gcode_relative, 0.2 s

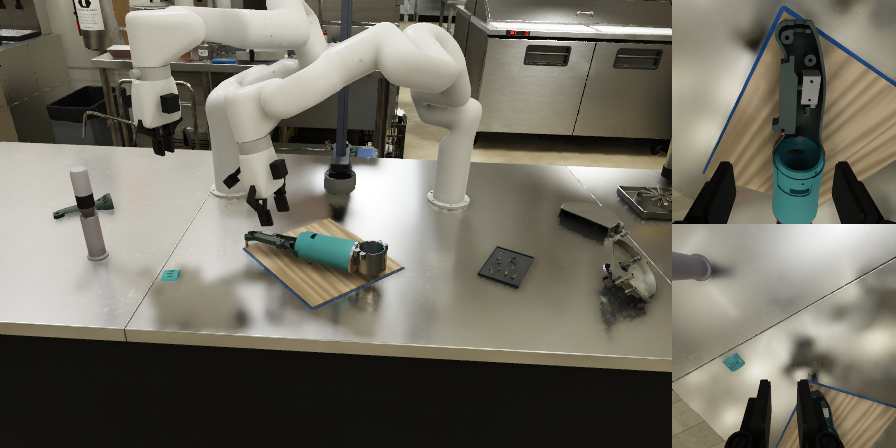R 365 -399 259, 0 1 -100, -87 50 0, 19. L 423 -137 126, 8 25 -97, -94 33 0, 70. Camera 1468 48 674, -88 -3 -48, -5 100 3

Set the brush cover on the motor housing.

T2 G91 G1 X-0.5 Y-0.2 Z2.0 A0.0 B0.0 C0.0 S70.4
